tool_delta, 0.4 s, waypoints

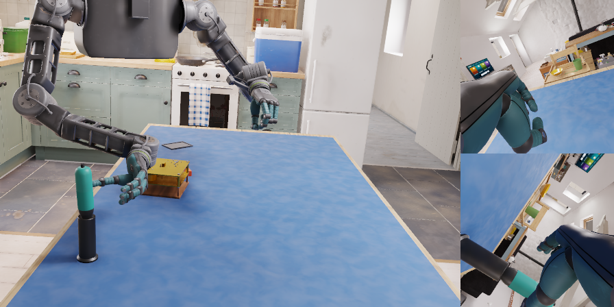R -258 414 1037, -65 10 -76, 76 5 -65, 96, tips 15 -13 123, 21 101 126, 4 107 126, -12 107 122. L 101 307 1289, -5 91 -41, -36 37 86, 4, tips 17 -33 106, 18 -61 108, 7 -43 74, -10 -40 66. Base. Camera 567, 2 28 96, 100 -6 0

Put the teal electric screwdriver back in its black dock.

R499500494500500500500t500500501i500504498m500500500r500499500 L500500500500500500501t500500500i500500500m500500500r500500500
